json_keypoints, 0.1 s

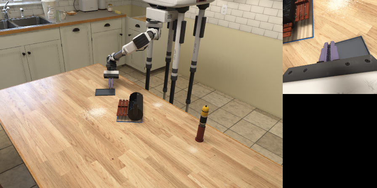R 681 24 61, 49 57 -66, 76 -65 0, 6. Base. Camera 1571 1298 891, -60 -63 -50, -74 67 4
{"arm": {"points": [623.1, -44.4, 140.2, 671.4, 32.6, 60.8, 691.4, 15.6, 60.8]}, "base": [0.0, 0.0, 0.000]}

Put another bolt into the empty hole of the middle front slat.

{"arm": {"points": [613.6, -17.5, 157.0, 669.8, 46.3, 71.4, 685.3, 28.1, 71.4]}}
